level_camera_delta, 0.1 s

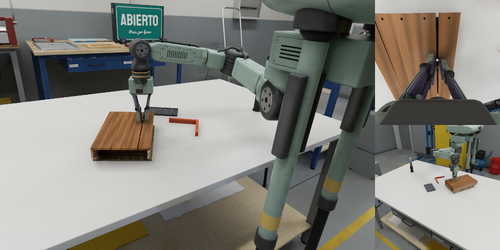R -151 375 923, 3 100 -1, 100 -2 7, 11. Base. Camera 460, 2 40 92, 100 -5 0

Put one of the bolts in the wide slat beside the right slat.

R500500500 B500500500
